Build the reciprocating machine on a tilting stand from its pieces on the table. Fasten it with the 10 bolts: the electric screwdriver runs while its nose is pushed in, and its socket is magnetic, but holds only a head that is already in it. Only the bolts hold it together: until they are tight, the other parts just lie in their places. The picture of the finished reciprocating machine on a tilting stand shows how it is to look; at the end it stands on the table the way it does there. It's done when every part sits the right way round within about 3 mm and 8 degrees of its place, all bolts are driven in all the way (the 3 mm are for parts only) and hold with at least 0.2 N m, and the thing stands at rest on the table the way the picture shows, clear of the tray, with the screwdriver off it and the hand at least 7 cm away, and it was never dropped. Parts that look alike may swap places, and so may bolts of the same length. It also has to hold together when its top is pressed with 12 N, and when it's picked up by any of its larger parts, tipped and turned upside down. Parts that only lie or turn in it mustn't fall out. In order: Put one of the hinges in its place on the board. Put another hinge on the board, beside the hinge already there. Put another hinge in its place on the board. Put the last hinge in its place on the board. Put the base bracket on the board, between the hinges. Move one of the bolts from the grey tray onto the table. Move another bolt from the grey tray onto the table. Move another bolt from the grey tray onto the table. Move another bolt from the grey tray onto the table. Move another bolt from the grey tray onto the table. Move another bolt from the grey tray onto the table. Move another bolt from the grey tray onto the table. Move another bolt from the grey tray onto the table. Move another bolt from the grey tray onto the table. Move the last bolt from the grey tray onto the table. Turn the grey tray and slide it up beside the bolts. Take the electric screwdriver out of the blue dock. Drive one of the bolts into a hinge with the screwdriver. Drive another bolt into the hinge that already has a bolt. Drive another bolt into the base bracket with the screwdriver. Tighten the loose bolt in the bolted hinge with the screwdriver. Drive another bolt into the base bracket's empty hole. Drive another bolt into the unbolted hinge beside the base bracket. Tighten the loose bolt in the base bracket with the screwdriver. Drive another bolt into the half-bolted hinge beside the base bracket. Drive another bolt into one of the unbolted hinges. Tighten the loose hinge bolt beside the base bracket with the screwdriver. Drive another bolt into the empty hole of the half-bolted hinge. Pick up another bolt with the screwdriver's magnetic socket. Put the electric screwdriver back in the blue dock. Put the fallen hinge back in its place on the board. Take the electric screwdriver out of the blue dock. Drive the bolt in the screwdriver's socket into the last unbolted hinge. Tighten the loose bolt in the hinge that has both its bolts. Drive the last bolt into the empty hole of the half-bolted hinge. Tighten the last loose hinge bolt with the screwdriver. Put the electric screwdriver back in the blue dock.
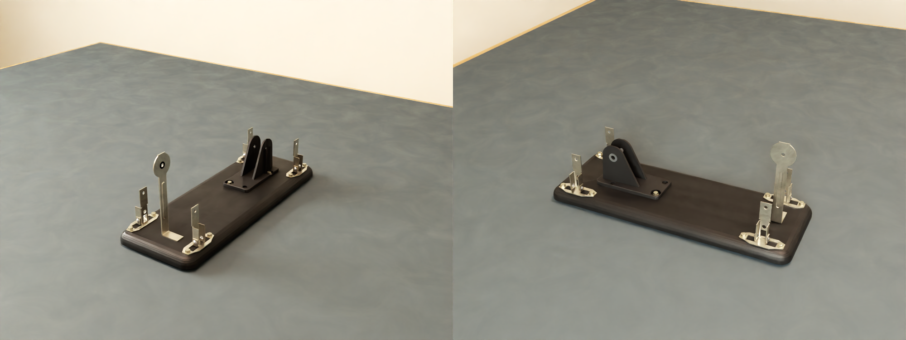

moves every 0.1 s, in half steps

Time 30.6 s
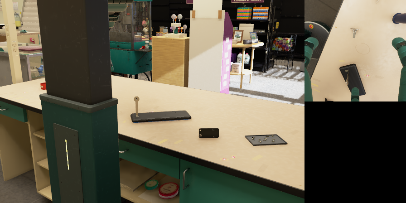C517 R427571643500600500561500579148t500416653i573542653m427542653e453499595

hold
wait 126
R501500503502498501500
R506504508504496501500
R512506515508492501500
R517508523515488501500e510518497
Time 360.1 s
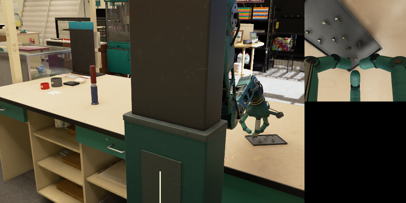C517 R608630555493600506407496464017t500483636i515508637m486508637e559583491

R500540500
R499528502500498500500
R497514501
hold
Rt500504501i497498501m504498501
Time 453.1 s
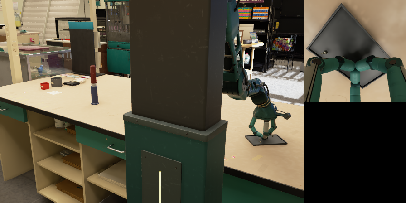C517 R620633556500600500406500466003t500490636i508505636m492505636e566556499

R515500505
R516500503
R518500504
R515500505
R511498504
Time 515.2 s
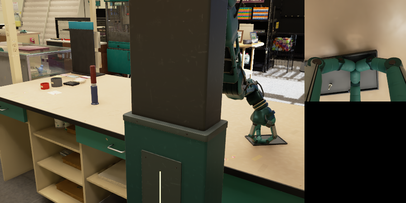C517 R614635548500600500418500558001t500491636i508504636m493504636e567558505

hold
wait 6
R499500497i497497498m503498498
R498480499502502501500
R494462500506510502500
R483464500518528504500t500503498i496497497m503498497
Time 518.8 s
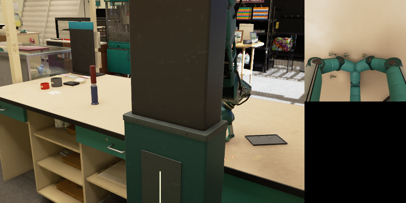C517 R574636556500600500600500504001t500491635i507504635m492505636e562561501

R500504500t500502500i496497497
Ri496497497
Ri496497497
Ri496497497
Ri496497497m505497497
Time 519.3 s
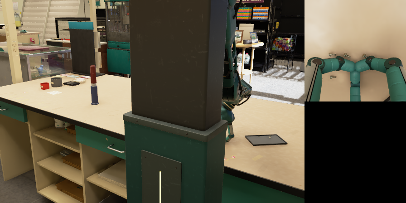C517 R574636556499600500600501504001t500491635i507504635m492505635e562561501

Ri496497497
Ri496497497
Ri496497497
Ri496497497
Ri496497497
Ri496497497
Ri496497497
Ri496497497
Ri496497497
Ri496497497
Ri496497497
Ri496497497
Ri496497497
Ri496497497m505496496
Ri496497497m505496496
Rt500501500i497498498m503497498
Ri499499499m501499499
Rt500499500i501500500m499500500
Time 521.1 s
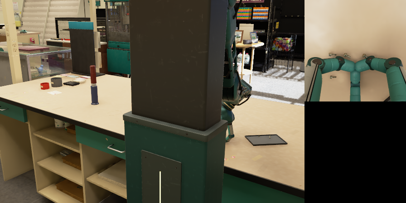C517 R574636556499600500600501504001t500491635i507504635m492505636e562561501

Rt500498500i501501500m499501500
Rt500497500i502501500m498501500
Rt500497500i503502500m497502500
Rt500496500i504502500m496502500
Ri504502501m496502501
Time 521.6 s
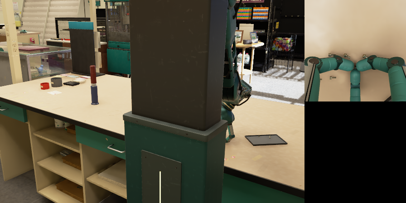C517 R574636556499600500600501504009t500487635i510506635m489506635e562561501

R500496500t500496501i505503501m495503501
R504476501503496499500t500495502i505503502m495503502
R509458510508490494500t500497501i503502501m497502501
R524462528522476486500m500500501
R538474543533460480500t500501500
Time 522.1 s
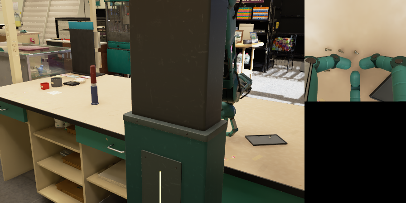C517 R578629560505599511598493517018t500483636i515509636m485509637e561562499

R545480548537450475500i499500500
R543480547537448473500
R537484545533448472500
R531486543531446473500
R528488540529444472500
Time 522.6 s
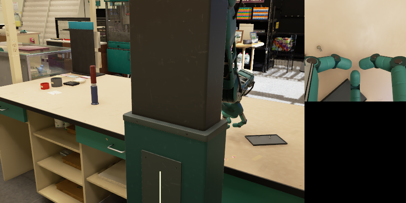C517 R588624574513587547575460553017t500484636i514508636m486508637e561562498

R523492536527444471500
R517496529523442470500
R514500522519440471500
R509500516514440471500
R507500511511440470500
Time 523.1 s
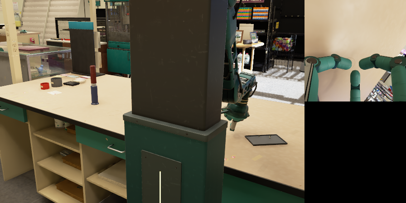C517 R592623581503574567525434571017t500484636i514508636m486508637e562563498

R506500506509440469500
R506500502507440469500
R505500498502438469500
R505500491501438468500
R507498486496440469500
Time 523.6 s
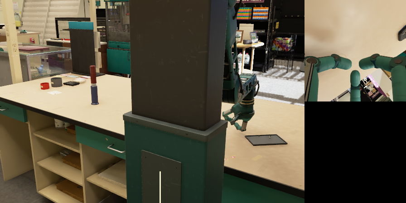C517 R593623580484573566465433565017t500484636i514508636m486508637e562563497

R509496480494440468500
R512494477492440468500
R516494472488442468500
R520492467484442467500
R525490464482442468500
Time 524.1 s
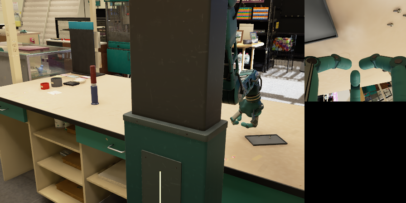C517 R598622572476585546418457538017t500484636i514508636m486508637e562563496

R529492461478444467500
R534490459475446468500
R539492456473446467500
R544492454471448468500
R546494455471450468500
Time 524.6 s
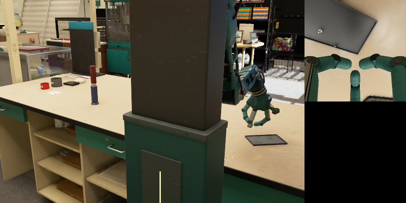C517 R609620560488598514401488498017t500484636i514508636m486508637e562563496

R544496460472456471500
R532506471479470480500
R517514483489484490500
R507512492495492496500
R503504499499498497500
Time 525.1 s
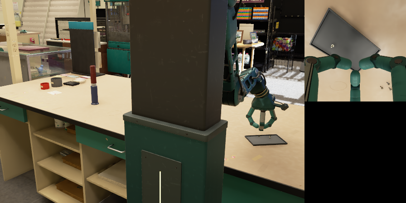C517 R615621554500600500402500478017t500484636i514508636m486508637e562564495

hold
hold
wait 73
Rt500499500i501501500m499501500
R506500513t500495500i504502500m496502500
R512500532
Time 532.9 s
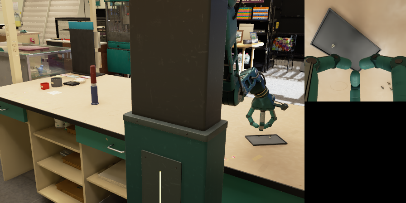C517 R615621555500600500402500479019t500482636i515509636m485509637e562563496

R514500543
R514500543
R511500529
hold
hold
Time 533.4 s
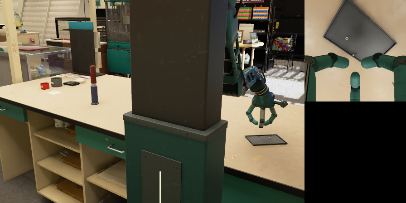C517 R618622563500600500402500479026t500479636i518510636m482510637e566558504

hold
hold
hold
hold
hold
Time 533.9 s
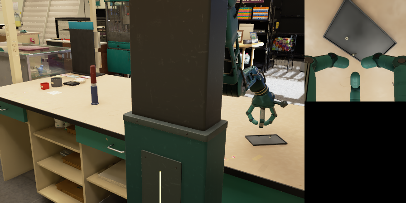C517 R618621563500600500402500479026t500479636i518511636m482510637e566559503

hold
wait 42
R500500500500502500500t500504500i497498500m504498500
R500502500502510501500t500506500i496498500m505497500
R500502500505518504500i496498500
R500504500507526505500t500502500i498499500m501499499
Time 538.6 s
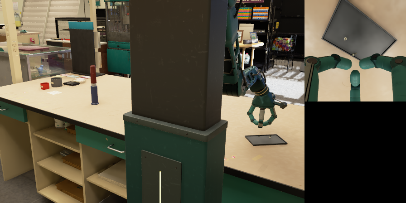C517 R618622563498600503401499488016t500484636i515508636m486508637e566558504

R503506499509532505500t500503498i494497497m506497496
R501506498509536505500t500507495i490494493m511494492
R501506498509538505500t500509494i488493491m513493491
R501506498509536505500t500506497i492495495m509495495
R501506498509536505500t500496504i505503504m494503505
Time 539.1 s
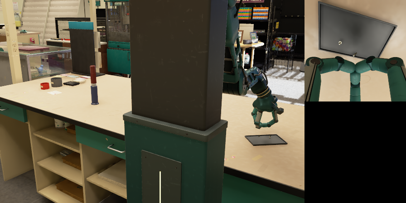C517 R618624563496599512402494521000t500491632i507504632m494504632e568557505

R501504498509536505500
R500504500509536505500
R500506500509536505500i502501502
R499506497509536505500
R499506497508536507500
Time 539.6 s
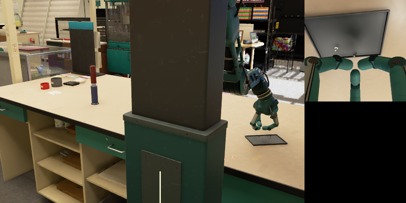C517 R618625563497598521413487548011t500486636i512507636m488507636e569557505

R498508499508532507500
R500512500505522504500
R501516498504512501500
R500510500502506501500
hold
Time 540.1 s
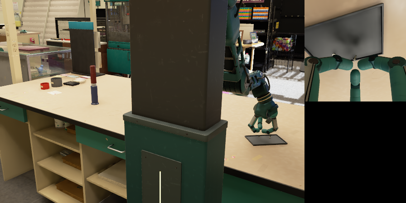C517 R618628563498597526425481563011t500486636i512507636m488507636e570556505

hold
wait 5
R500502500
R501512503
R500526506
R499532510
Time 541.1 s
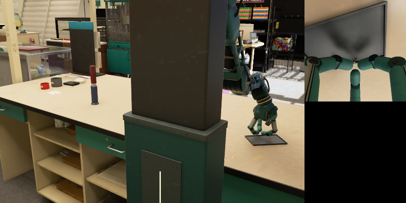C517 R618631564498597526424481563011t500486636i512507636m488507636e570555507

R499532508
R500520506
hold
Rt500498502
hold
Rt500503501i496498500m503498500
